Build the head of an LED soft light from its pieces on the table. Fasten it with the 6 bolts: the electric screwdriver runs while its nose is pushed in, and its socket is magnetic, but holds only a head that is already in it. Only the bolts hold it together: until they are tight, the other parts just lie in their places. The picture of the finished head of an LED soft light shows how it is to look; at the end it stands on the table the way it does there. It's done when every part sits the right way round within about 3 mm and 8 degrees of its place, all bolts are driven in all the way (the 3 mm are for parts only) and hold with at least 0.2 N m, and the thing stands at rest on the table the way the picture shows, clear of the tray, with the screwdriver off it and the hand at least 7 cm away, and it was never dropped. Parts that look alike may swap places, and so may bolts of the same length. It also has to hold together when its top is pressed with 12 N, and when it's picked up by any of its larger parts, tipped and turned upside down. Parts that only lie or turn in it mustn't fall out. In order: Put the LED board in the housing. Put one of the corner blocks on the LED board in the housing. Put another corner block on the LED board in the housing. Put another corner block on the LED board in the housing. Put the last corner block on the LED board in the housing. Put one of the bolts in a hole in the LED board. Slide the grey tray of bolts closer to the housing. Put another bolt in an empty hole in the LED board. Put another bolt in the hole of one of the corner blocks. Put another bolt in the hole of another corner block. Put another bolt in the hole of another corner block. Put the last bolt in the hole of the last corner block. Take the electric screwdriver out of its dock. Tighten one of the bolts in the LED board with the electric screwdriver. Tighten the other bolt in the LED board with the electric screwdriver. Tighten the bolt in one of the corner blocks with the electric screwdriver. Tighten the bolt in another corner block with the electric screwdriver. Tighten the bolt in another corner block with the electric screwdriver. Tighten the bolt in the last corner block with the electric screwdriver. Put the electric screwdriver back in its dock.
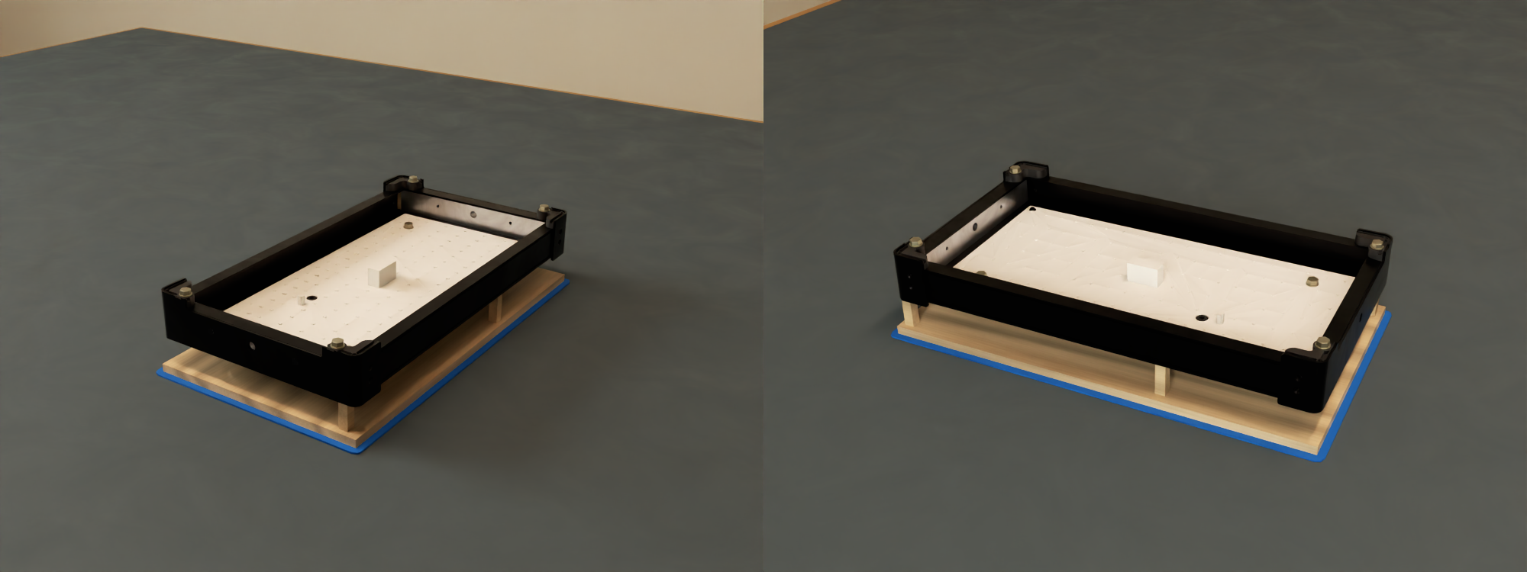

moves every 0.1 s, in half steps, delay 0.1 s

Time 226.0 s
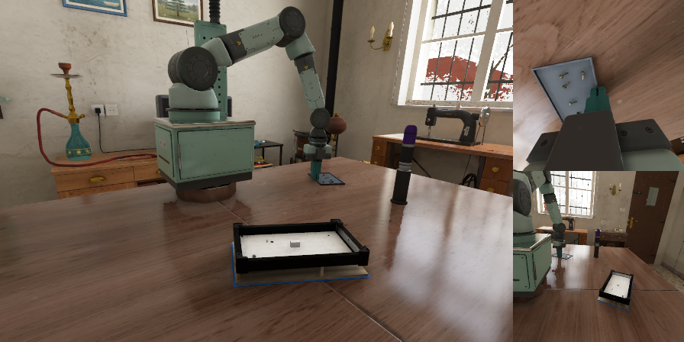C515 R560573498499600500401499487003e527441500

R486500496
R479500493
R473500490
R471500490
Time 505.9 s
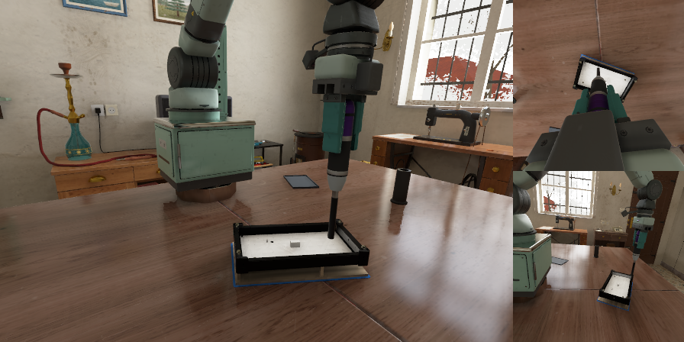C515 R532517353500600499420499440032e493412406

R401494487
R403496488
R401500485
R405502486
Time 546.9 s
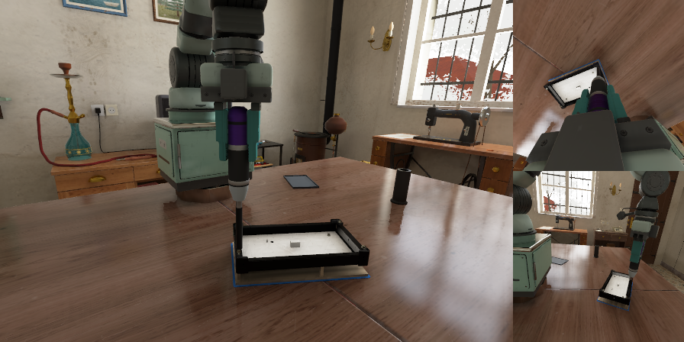C515 R495520349501600501400500509032e480406406

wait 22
R500500502
R501500504
R501500504500500502500
hold
hold
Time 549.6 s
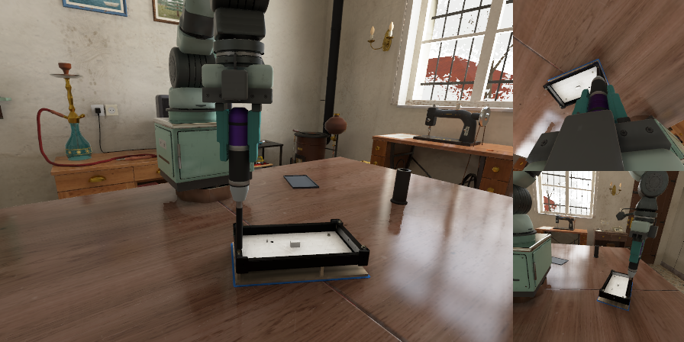C515 R495521350500600501400500509032e480406407

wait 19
R500496500498500500500
R500496502496500499500
hold
hold
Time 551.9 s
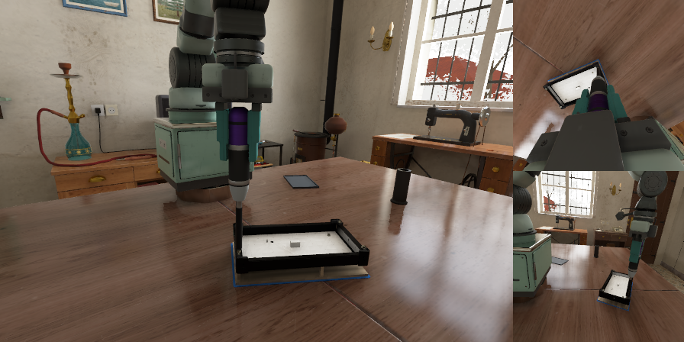C515 R495521350500600500400500509032e480406407

hold
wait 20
R500500500
hold
R500502500
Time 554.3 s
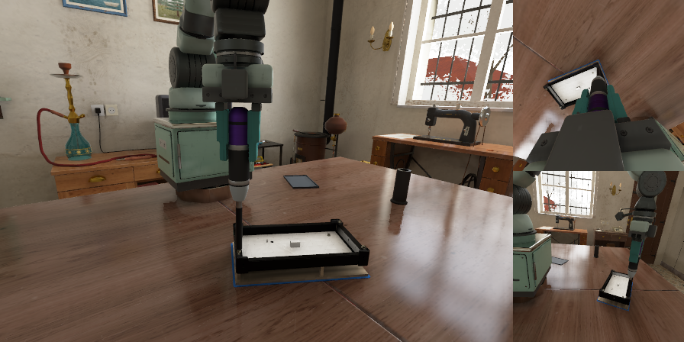C515 R495521350500600499400500509032e480406408

hold
R500500500
R500500500
R500502500
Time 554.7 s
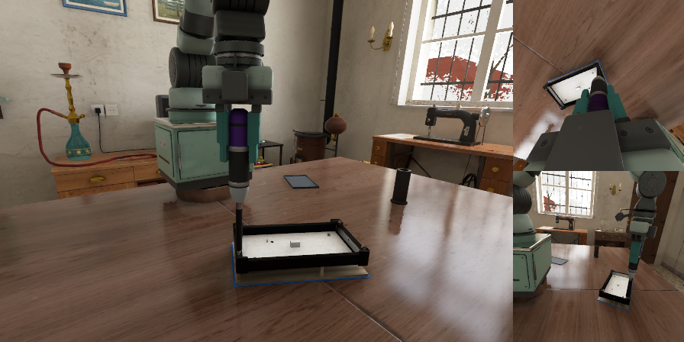C515 R495521350500600499400500509032e480406407

hold
R500500500
R500500500
R500500500
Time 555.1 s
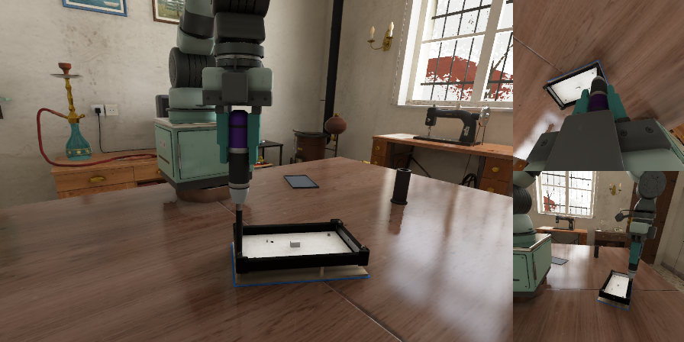C515 R495522350500600499400500509032e480406407

R500500500
R500500500
R500500500
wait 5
R500502500
R500506500
hold
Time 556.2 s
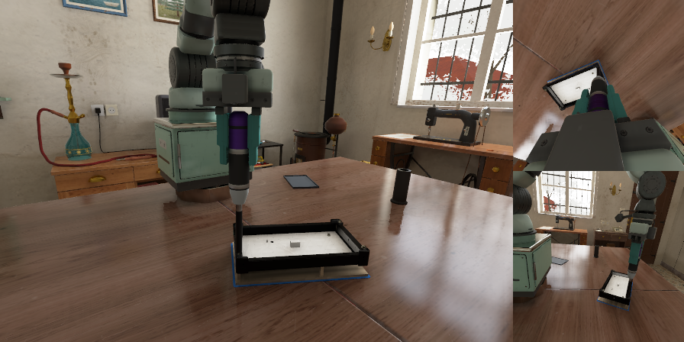C515 R495522350500600499400500509032e480406407

R500506500
hold
R500506500
hold
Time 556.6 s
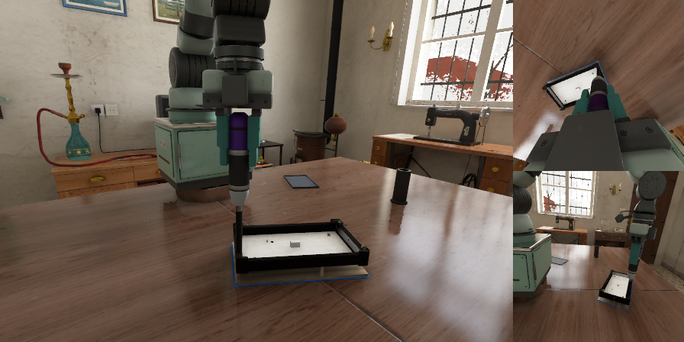C515 R495523350500600500400500509032e480407406

R500506500
R500506502
R500508502
hold
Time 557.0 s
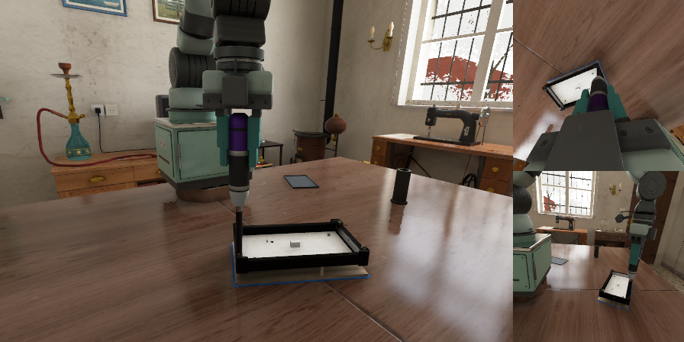C515 R495523350500600499400500509032e480407406

R500506500
hold
R500506500
R500508500
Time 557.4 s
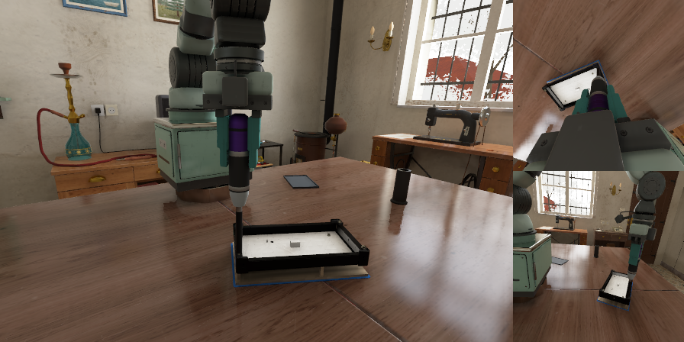C515 R495523350500600499400500509032e481407406

hold
hold
hold
hold
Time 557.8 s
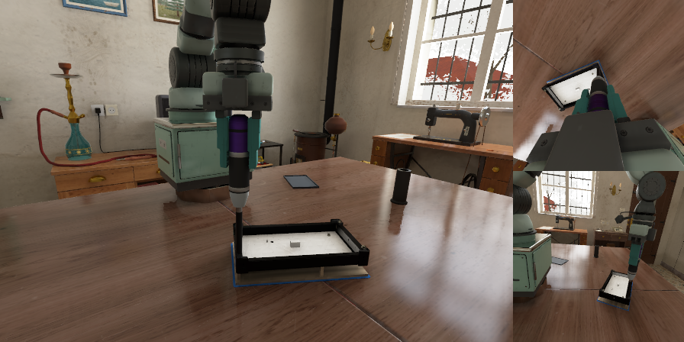C515 R495523350500600500400500509032e481407406

hold
R500508502
hold
hold
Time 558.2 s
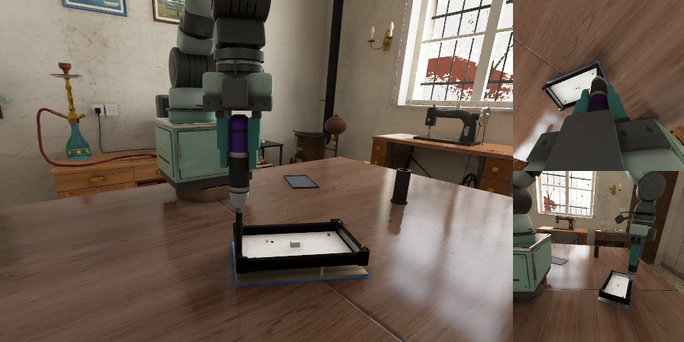C515 R495523350500600499400500509032e481407406

hold
R500506500
hold
hold
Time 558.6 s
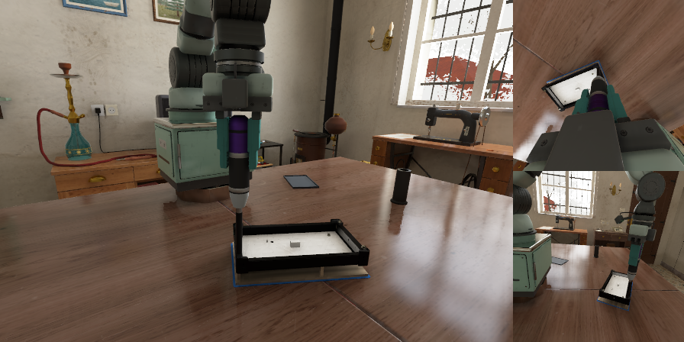C515 R495524350500600499400500509032e481407406

hold
R500508500
hold
hold
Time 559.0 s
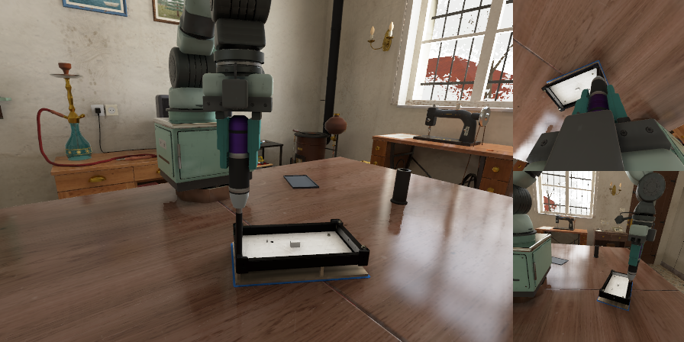C515 R495524350500600500400500509032e481407406

hold
hold
hold
hold
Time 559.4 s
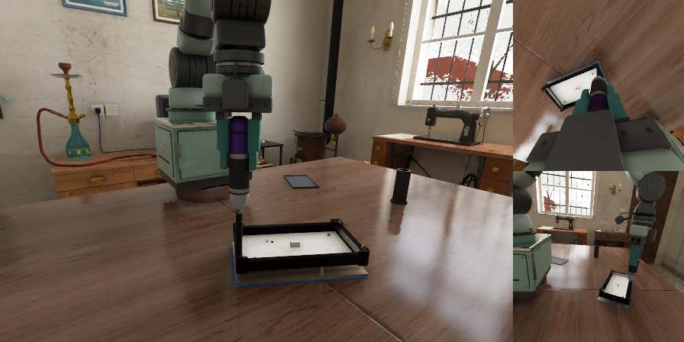C515 R495524350500600500400500509032e481407406

hold
R500508502
hold
hold
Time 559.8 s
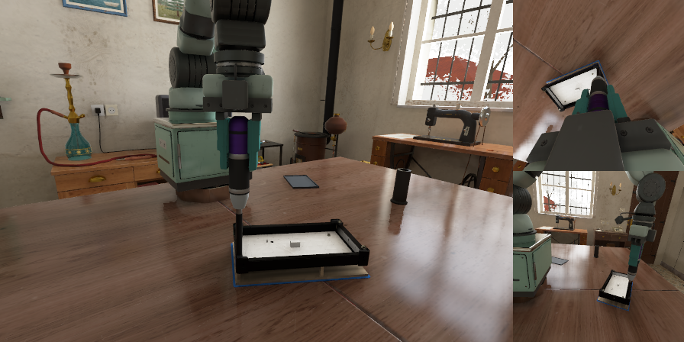C515 R495524350500600499400500509032e481407406

hold
hold
hold
hold
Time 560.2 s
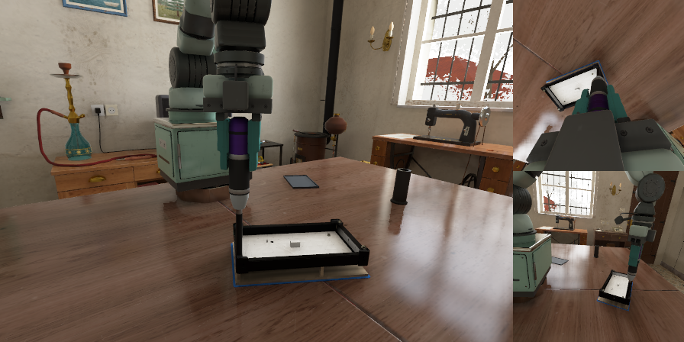C515 R495524350500600499400500508032e481407406

hold
hold
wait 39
R500500500
R500494500
